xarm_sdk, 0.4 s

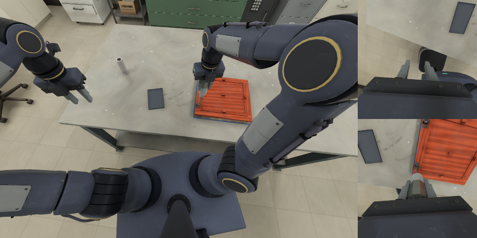R 419 -186 209, 1 0 -100, -2 -100 0, 34. L 373 291 282, 0 0 -100, 0 -100 0, 39. Base. Camera 35 -9 686, 45 -7 -89, -16 -99 0
right.set_servo_cartesian([419.5, -185.6, 209.3, -179.8, -0.7, -1.0])
right.set_gripper_position(265)
left.set_servo_cartesian([373.0, 290.8, 281.6, -179.9, 0.2, 0.1])
left.set_gripper_position(303)
base.move(0.0, 0.0, 0.0)

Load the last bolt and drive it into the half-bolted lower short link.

right.set_servo_cartesian([419.1, -184.6, 209.1, -179.8, -0.9, -1.0])
right.set_gripper_position(8)
left.set_servo_cartesian([373.0, 290.9, 281.6, -179.9, 0.2, 0.1])
base.move(0.0, 0.1, 0.0)
